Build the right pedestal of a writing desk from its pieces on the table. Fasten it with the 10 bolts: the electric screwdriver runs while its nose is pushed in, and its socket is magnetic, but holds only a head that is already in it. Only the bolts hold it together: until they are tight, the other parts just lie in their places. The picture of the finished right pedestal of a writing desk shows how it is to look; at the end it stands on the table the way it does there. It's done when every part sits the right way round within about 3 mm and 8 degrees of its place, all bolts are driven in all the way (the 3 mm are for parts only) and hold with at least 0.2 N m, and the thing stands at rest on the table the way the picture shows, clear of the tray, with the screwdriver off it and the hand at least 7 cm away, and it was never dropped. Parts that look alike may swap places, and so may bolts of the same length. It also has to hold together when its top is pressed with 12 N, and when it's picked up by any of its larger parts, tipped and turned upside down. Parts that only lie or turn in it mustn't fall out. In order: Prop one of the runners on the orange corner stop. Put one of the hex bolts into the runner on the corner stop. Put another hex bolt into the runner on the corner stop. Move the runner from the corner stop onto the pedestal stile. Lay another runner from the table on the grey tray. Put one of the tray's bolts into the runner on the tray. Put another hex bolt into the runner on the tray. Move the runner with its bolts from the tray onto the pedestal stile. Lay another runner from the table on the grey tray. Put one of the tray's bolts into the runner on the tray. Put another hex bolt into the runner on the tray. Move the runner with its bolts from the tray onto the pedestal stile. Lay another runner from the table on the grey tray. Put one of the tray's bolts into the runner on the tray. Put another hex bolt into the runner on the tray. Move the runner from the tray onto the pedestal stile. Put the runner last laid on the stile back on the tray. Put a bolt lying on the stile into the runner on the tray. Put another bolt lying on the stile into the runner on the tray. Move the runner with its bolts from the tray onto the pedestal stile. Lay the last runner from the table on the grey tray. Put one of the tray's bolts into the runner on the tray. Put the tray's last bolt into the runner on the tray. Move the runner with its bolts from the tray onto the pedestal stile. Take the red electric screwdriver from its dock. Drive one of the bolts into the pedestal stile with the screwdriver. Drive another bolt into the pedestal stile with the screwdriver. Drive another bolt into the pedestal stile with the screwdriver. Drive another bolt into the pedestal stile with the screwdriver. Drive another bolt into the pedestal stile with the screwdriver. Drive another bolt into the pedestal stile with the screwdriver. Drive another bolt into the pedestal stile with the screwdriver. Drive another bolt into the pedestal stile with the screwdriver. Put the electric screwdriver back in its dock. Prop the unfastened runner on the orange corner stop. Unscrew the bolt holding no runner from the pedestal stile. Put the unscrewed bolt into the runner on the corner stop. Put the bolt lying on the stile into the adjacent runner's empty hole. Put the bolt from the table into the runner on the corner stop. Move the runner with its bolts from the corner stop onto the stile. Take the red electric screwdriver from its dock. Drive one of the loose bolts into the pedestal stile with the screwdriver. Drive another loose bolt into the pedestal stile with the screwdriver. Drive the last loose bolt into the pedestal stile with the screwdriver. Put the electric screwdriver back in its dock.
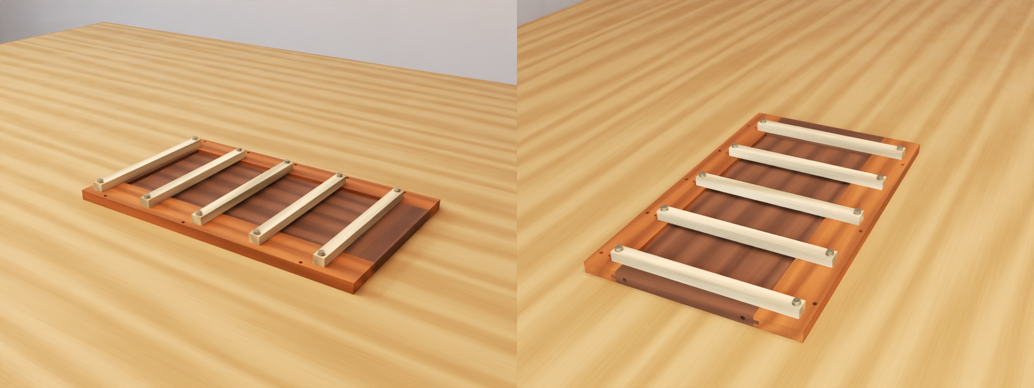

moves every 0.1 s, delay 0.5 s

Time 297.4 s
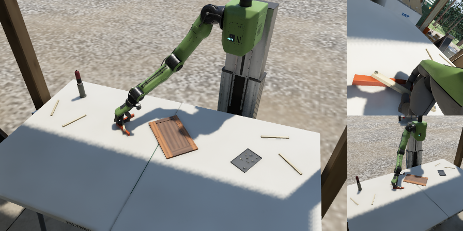C540 R424793582497600500402497482000t517535605i519557608m506543566r490541558e504715628

R500493500500500501500
R500490500
R500488500t500503499
R501487500501501500500
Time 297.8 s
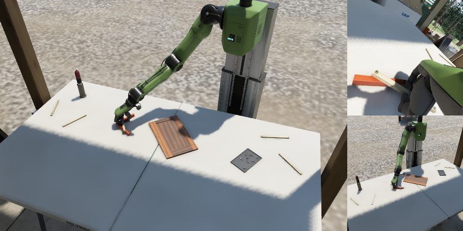C540 R424792582496600500402497482001t518535605i518556608m506544564r490542557e504715628

R501489500
R500491500500500501500
R500494500
R500497500500500500500
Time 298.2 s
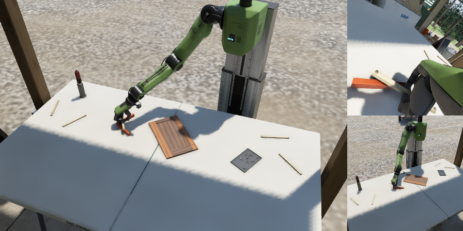C540 R424788582495600500402495482001t518535606i518556608m506544564r490542557e504716631

hold
hold
hold
hold
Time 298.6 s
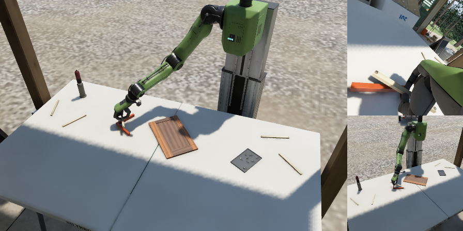C540 R424784582494600501402494483001t518535606i518556608m506544564r490542557e505716633

hold
hold
hold
hold
hold
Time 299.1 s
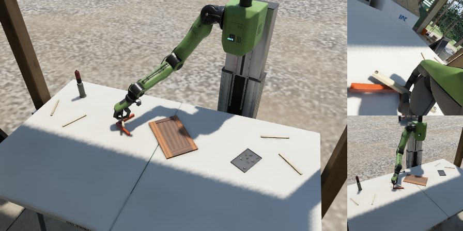C540 R424784582494600501402495483001t518535606i518556608m506544564r490542557e505716633

hold
Ri501496497
hold
hold
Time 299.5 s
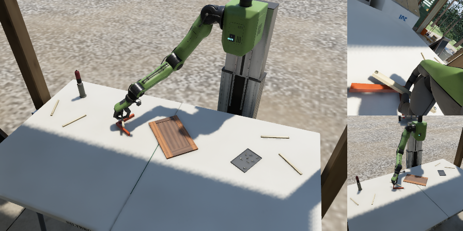C540 R424784582494600501402495483001t518535606i518556608m506544564r490542557e505716633

hold
hold
hold
hold
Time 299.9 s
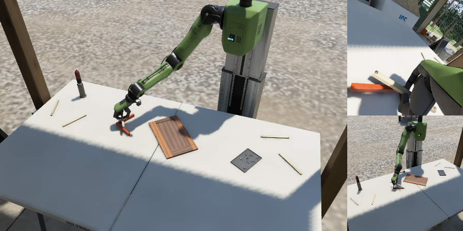C540 R424784582494600501402495483001t518535606i519556608m506544564r490542557e505716633

hold
hold
hold
hold
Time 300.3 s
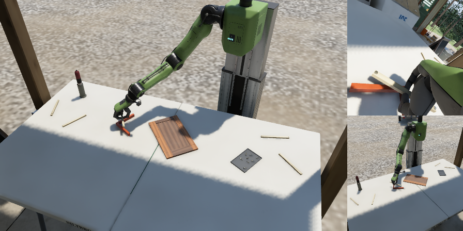C540 R424784582494600501402495483001t518535606i519556607m506544564r490542557e505716633

hold
hold
Rt501503499
hold
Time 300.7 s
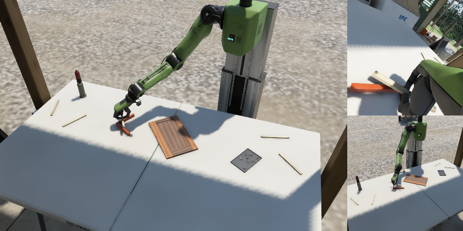C540 R424784582494600501402495483001t518535606i519556607m506544564r490542557e505716633

hold
hold
Ri500497498
hold
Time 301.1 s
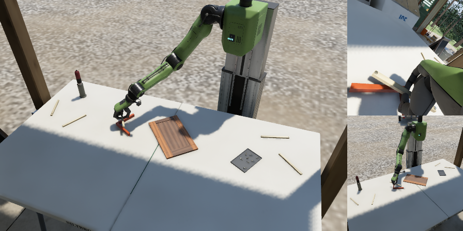C540 R424784582494600501402495483001t518535606i519556607m506544564r490542557e505716633

hold
hold
hold
hold
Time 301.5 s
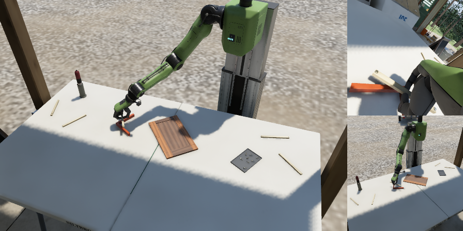C540 R424784582494600501402495483001t518535606i519556607m506544564r490542557e505716633

hold
hold
hold
hold
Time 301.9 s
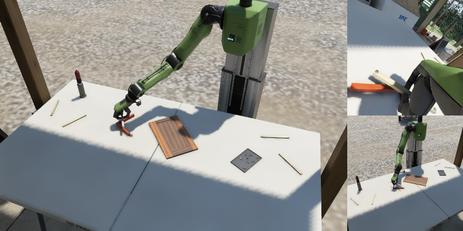C540 R424784582494600501402495483001t518535606i519556607m506544564r490542557e505716633

hold
hold
hold
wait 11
Rt500504499
